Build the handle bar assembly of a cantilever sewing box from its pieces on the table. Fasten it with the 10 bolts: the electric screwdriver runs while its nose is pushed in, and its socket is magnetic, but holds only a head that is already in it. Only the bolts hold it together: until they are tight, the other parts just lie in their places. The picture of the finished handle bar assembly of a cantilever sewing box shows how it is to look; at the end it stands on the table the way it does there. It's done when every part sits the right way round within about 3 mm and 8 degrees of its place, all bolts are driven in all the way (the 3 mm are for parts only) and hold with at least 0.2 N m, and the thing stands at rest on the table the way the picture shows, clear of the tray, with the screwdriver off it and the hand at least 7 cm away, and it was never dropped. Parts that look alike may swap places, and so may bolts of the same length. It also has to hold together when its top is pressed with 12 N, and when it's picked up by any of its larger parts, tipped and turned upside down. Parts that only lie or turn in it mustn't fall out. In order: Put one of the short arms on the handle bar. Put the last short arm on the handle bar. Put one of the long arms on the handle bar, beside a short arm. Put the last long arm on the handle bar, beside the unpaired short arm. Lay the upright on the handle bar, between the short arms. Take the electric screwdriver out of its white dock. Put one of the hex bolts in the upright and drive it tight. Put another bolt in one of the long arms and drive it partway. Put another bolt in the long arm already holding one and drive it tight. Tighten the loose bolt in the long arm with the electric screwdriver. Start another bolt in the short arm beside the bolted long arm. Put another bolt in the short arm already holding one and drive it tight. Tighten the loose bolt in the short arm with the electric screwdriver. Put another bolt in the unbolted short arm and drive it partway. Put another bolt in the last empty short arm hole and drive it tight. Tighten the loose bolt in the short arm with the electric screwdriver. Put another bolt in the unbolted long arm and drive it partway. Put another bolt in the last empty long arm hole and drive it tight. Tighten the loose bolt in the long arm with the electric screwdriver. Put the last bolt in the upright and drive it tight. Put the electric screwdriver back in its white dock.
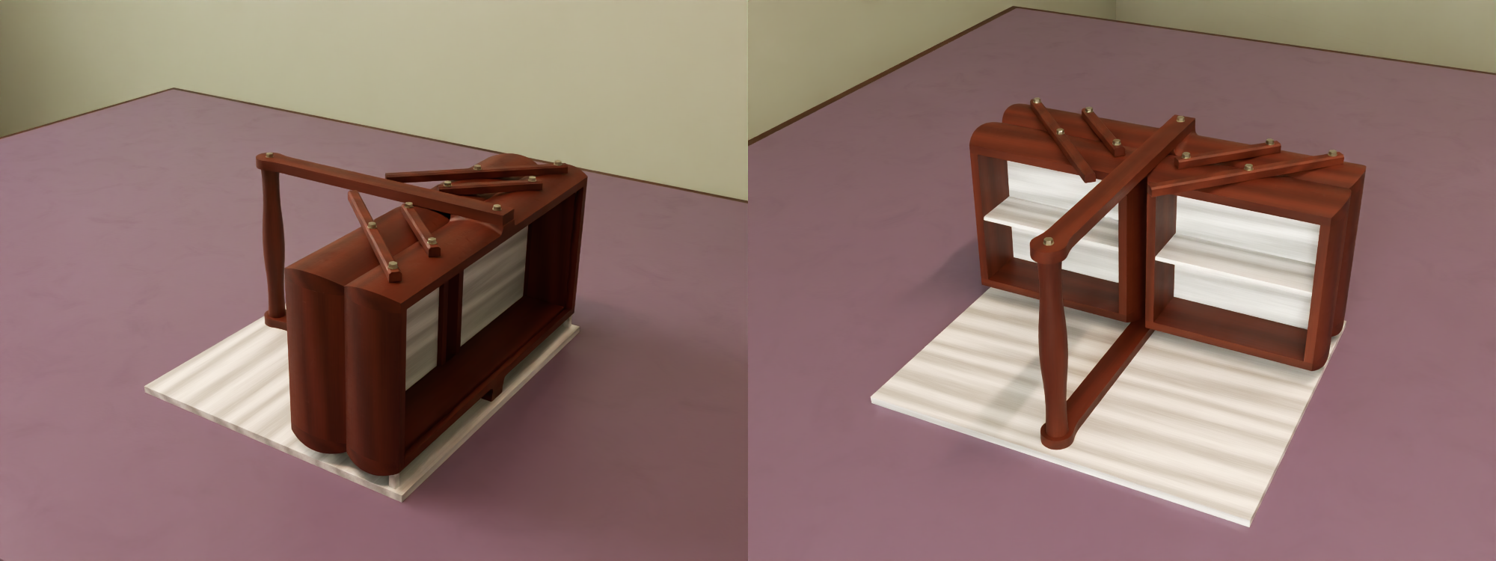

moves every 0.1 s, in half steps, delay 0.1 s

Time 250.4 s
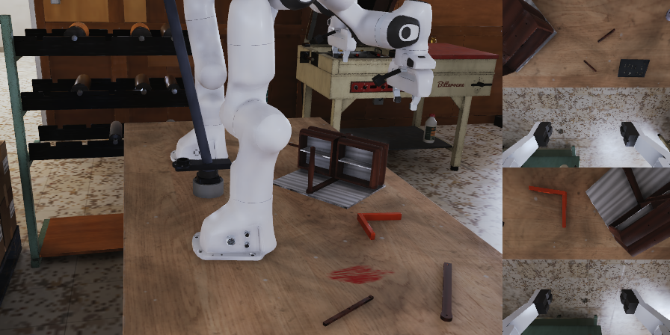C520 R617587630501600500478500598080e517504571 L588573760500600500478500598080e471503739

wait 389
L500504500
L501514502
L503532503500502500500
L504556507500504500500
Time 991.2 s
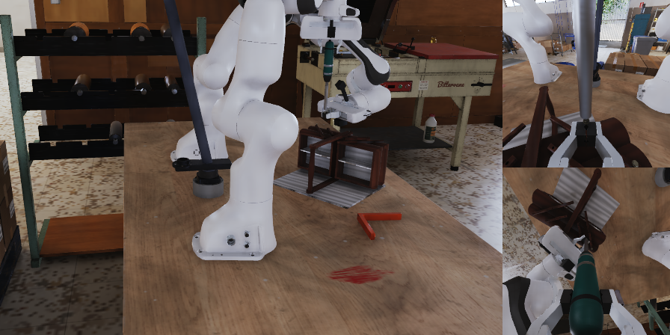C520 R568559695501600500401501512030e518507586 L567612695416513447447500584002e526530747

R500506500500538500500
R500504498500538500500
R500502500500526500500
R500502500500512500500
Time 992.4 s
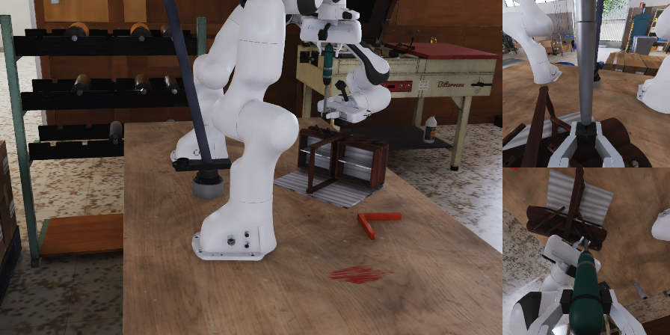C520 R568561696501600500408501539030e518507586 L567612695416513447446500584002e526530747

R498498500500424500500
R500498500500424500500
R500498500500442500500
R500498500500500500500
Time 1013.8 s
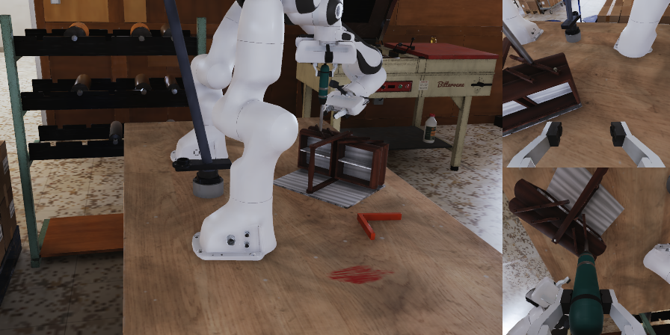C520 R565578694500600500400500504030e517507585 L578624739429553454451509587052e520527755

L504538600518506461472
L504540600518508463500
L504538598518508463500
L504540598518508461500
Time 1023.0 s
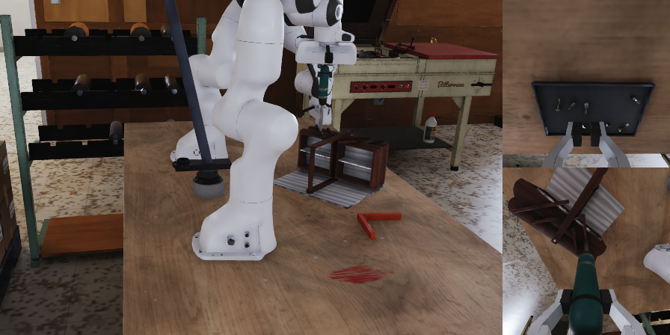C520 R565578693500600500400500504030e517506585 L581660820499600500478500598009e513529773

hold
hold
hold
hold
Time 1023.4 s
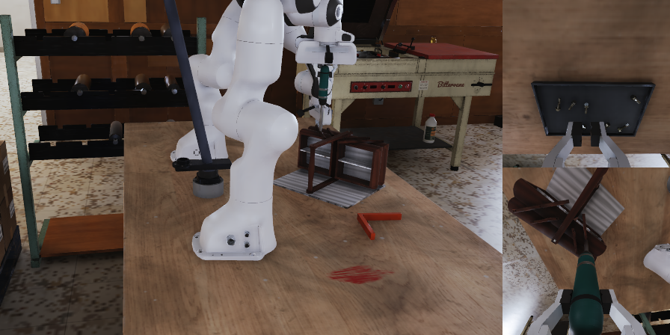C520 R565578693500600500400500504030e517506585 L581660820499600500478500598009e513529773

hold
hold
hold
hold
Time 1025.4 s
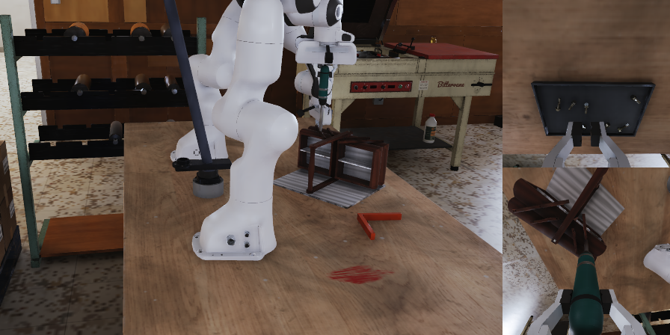C520 R565578693500600500400500504030e517506585 L581660820499600500478500598009e513529773

hold
hold
hold
hold
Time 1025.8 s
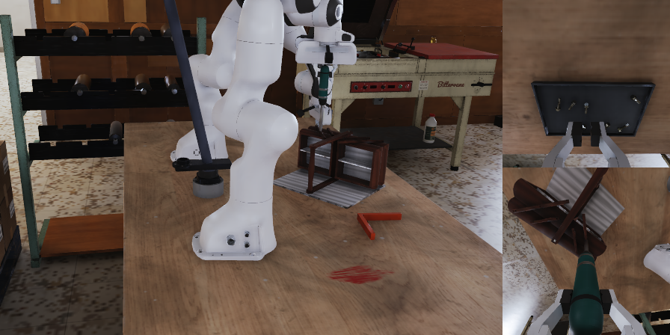C520 R565578693500600500400500504030e517506585 L581660820499600500478500598009e513529773

hold
hold
hold
hold
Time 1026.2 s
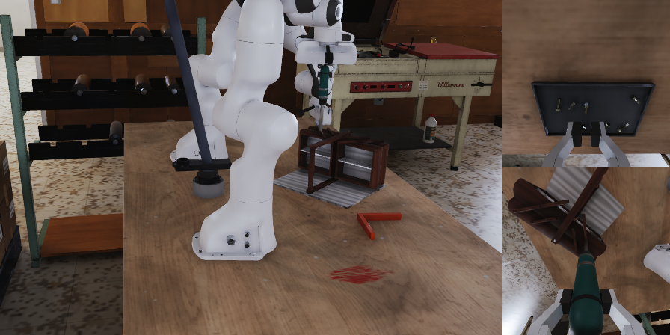C520 R565578693500600500400500504030e517506585 L581660820499600500478500598009e513529773

hold
hold
hold
hold
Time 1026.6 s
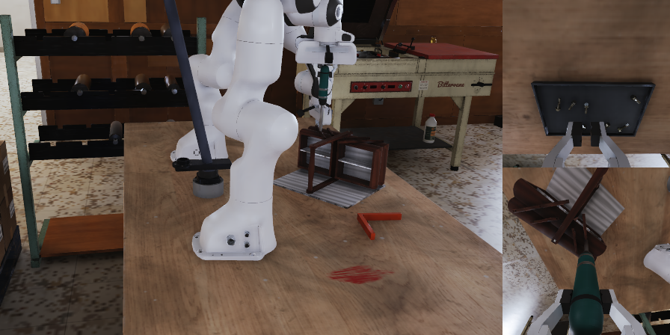C520 R565578693500600500400500504030e517506585 L581660820499600500478500598009e513529773

hold
hold
hold
hold
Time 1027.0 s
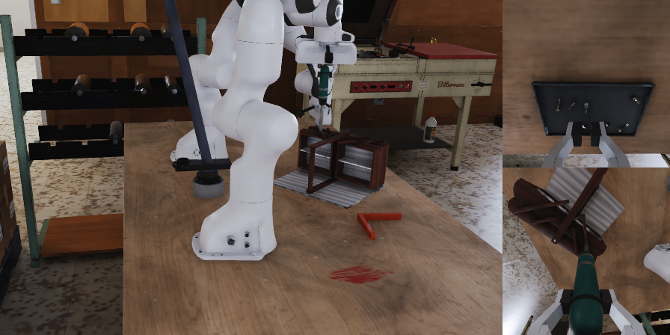C520 R565578693500600500400500504030e517506585 L581660820499600500478500598009e513529773

hold
hold
hold
hold
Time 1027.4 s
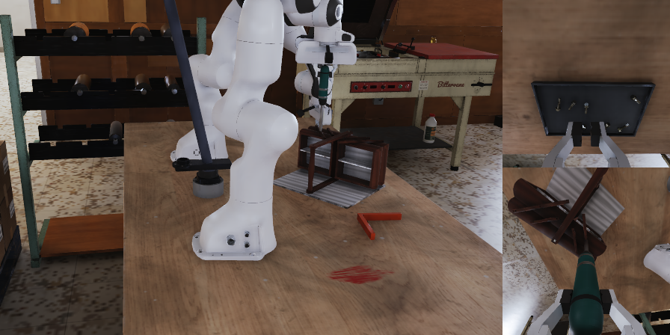C520 R565578693500600500400500504030e517506585 L581660820499600500478500598009e513529773

hold
hold
hold
hold
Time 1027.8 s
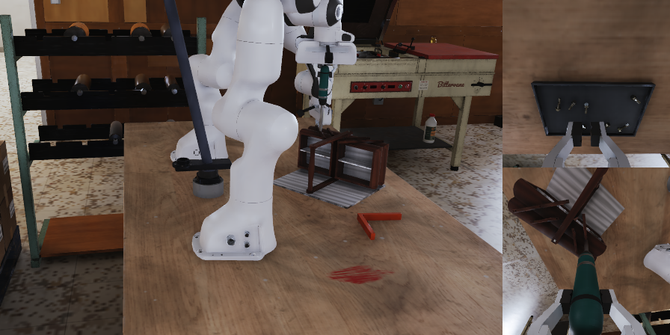C520 R565578693500600500400500504030e517506585 L581660820499600500478500598009e513529773

hold
hold
hold
hold
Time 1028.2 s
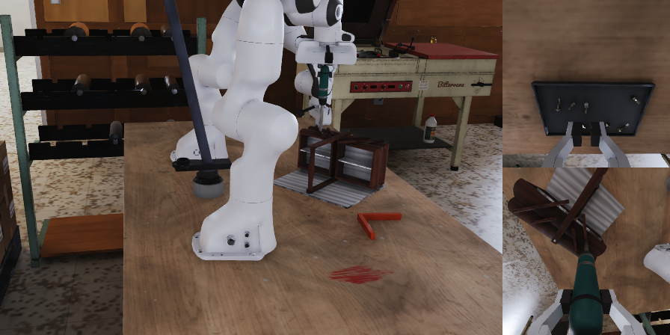C520 R565578693500600500400500504030e517506585 L581660820499600500478500598009e513529773

hold
hold
hold
hold
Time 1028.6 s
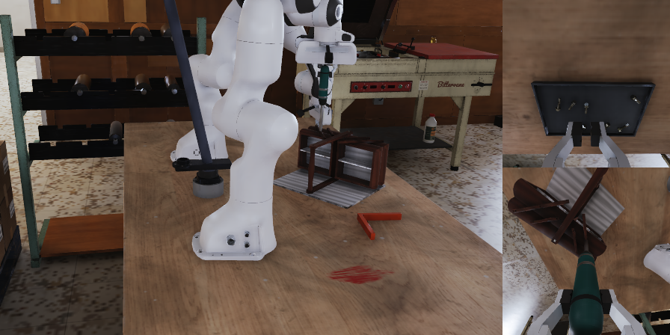C520 R565578693500600500400500504030e517506585 L581660820499600500478500598009e513529773

hold
hold
hold
hold
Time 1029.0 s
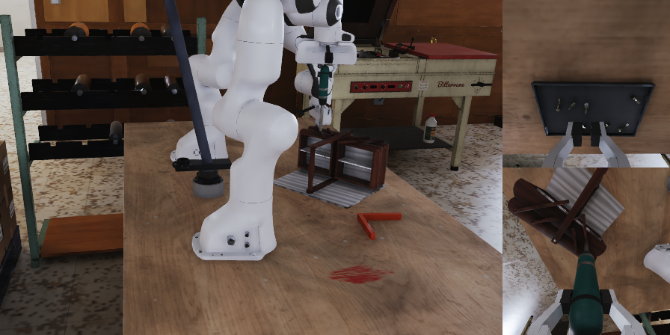C520 R565578693500600500400500504030e517506585 L581660820499600500478500598009e513529773

hold
hold
hold
hold
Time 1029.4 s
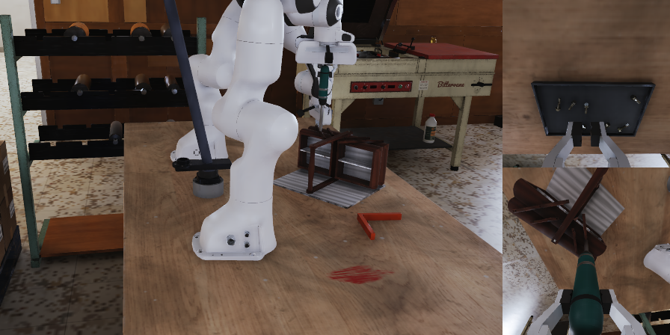C520 R565578693500600500400500504030e517506585 L581660820499600500478500598009e513529773

hold
hold
hold
hold
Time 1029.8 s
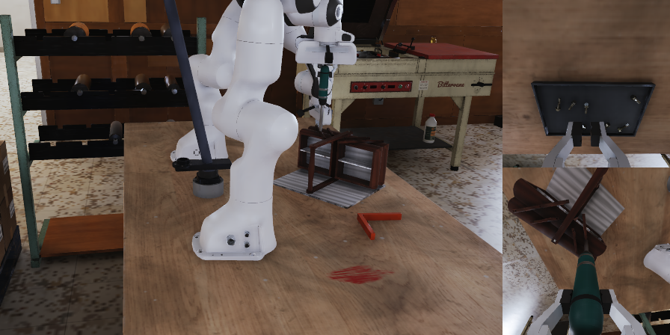C520 R565578693500600500400500504030e517506585 L581660820499600500478500598009e513529773

hold
hold
hold
hold
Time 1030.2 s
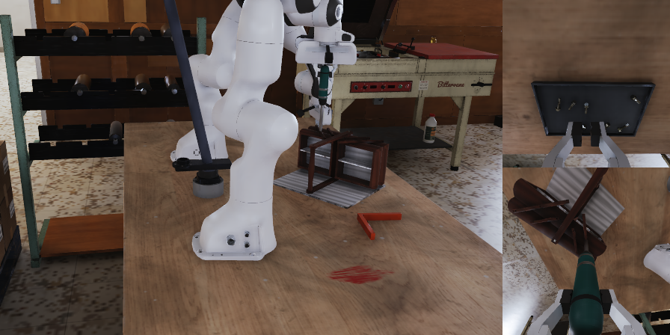C520 R565578693500600500400500504030e517506585 L581660820499600500478500598009e513529773

hold
hold
hold
hold
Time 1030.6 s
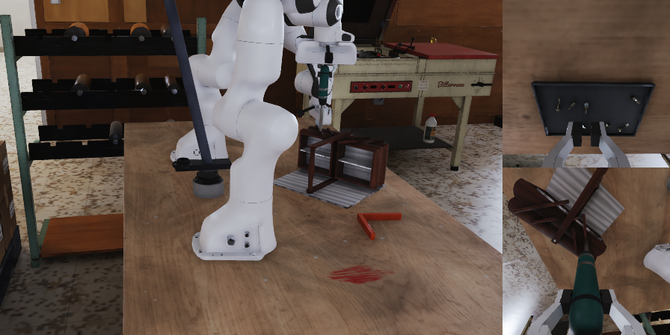C520 R565578693500600500400500504030e517506585 L581660820499600500478500598009e513529773

hold
hold
hold
hold
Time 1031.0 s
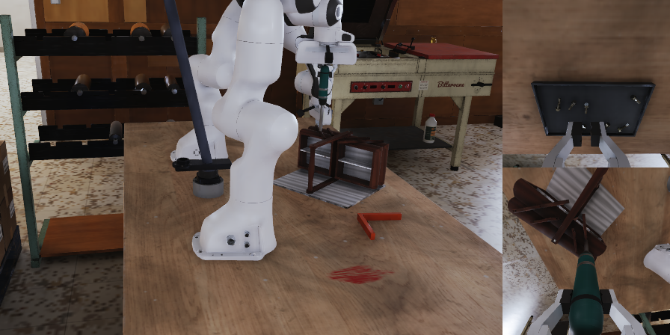C520 R565578693500600500400500504030e517506585 L581660820499600500478500598009e513529773

hold
hold
hold
hold
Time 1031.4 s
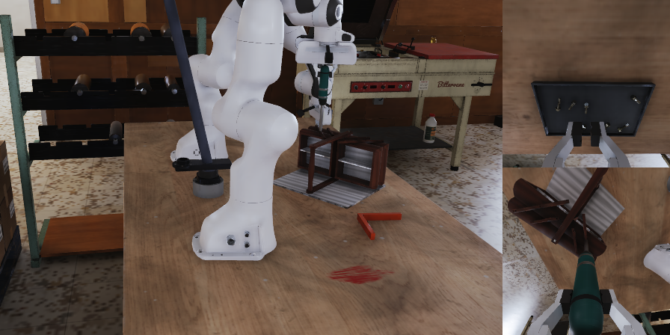C520 R565578693500600500400500504030e517506585 L581660820499600500478500598009e513529773

hold
hold
hold
hold
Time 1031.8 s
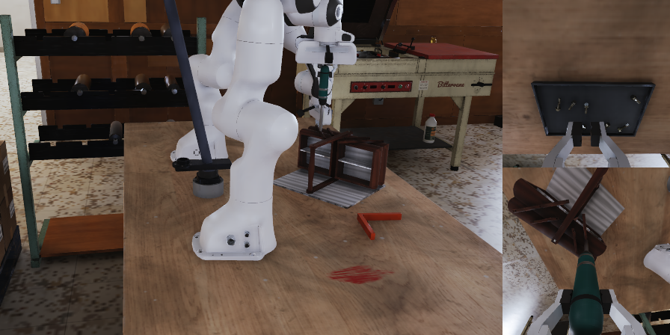C520 R565578693500600500400500504030e517506585 L581660820499600500478500598009e513529773

R500508500 L500504500
R500500500 L504510501500500498500
R501490504 L504518501
R500480516 L504516501
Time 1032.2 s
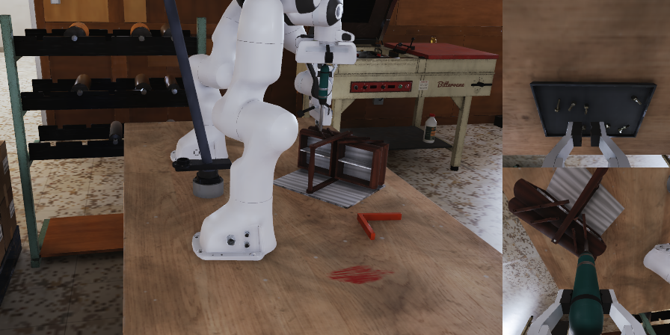C520 R565578694500600500400500504030e517506585 L581661820500600500478500598009e514529774

R497474534 L500514500
R496476555 L502508500
R495490563 L500508500
R495500563 L500506500
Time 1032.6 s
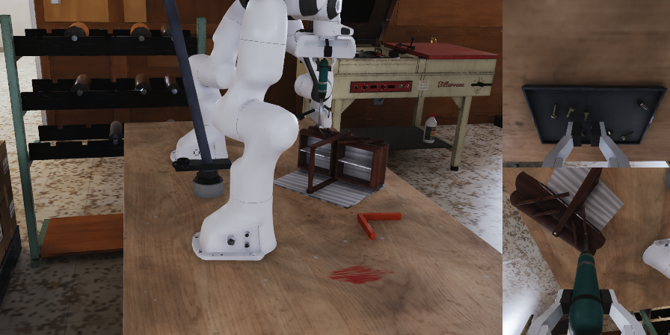C520 R565574698501600500400501504030e520508589 L582664820500600500478500598009e515531775

R497500553 L500506500
R498506532
R500510515 L500504500
R499508506 L500504500
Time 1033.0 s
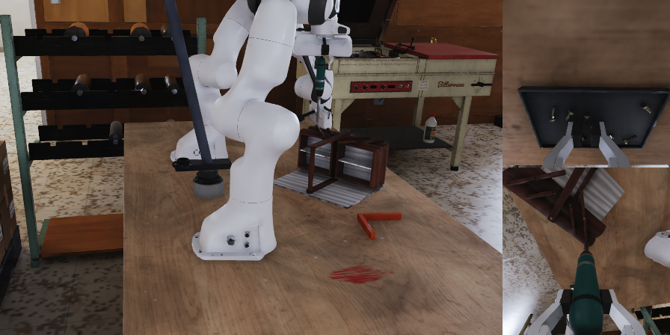C520 R564575711501600500400501504030e526513597 L582665820500600500478500598009e516532775

R498504501 L500506500
R498502500
R500504500500510500500 L500502500
R500504500500538500500 L500502500
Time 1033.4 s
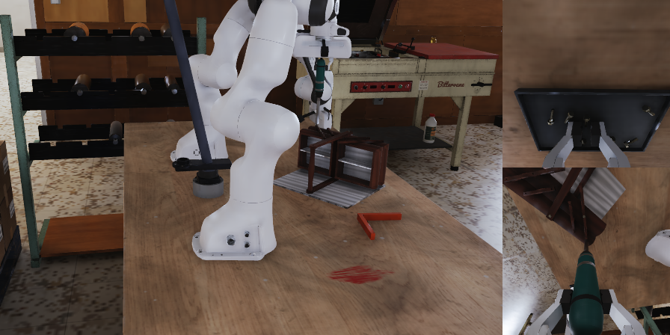C520 R564576711501600500400501504030e526513597 L582666820500600500478500598009e516532775

R502504500500564500500
R502504500500576500500
R502504500502560500500
R500504500500502500500
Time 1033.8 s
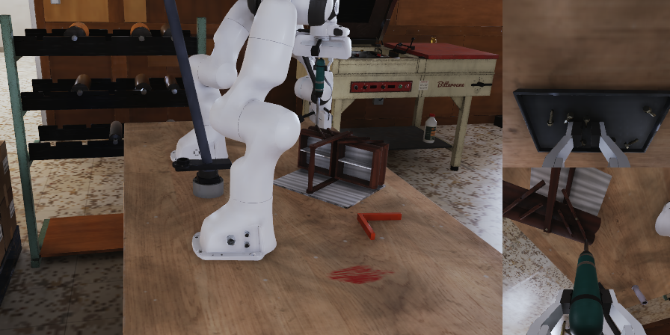C520 R564576711501600500409501542030e525514598 L582667820500600500478500598009e516533776

R500504500500448500500
R500504498502426500500
R500504498500424500500
R500504498500424500500
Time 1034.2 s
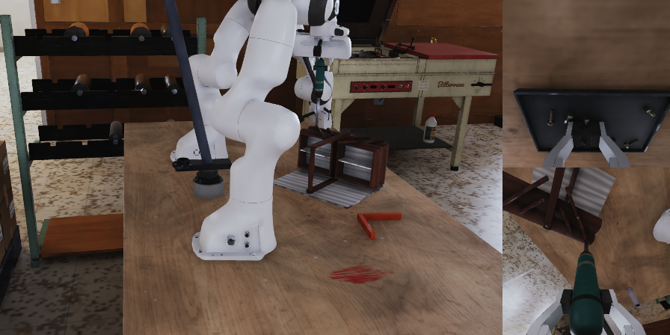C520 R564576711501600501402500521030e525513597 L582667820500600500478500598009e516533776

R500504498500424500500
R500504498500424500500
R500504498498438500500
R502504499500492500500
